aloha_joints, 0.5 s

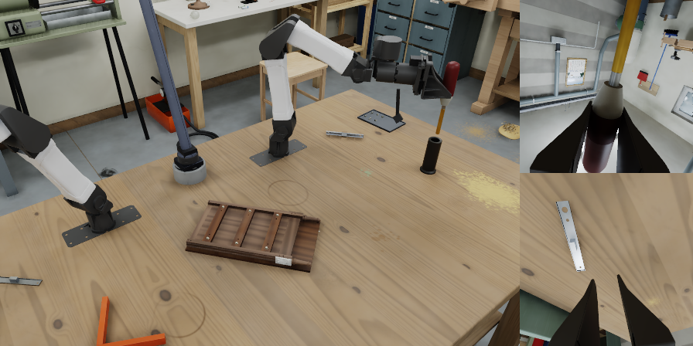R joints -62 23 82 63 79 -38, 251 -642 95, 27 -9 -96, 39 92 2, 27. L joints -39 -8 125 -26 90 0, 424 599 262, 78 63 -2, -63 78 1, 35. Camera 1027 -464 782, -67 47 -58, 59 81 -2
[-0.689, -0.146, 2.182, -0.450, 1.563, -0.007, 0.47, -1.077, 0.398, 1.433, 1.100, 1.376, -0.657, 0.36]

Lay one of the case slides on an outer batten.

[-0.693, -0.024, 2.373, -0.759, 1.567, -0.006, 0.40, -1.182, 0.480, 1.486, 0.988, 1.411, -0.630, 0.36]
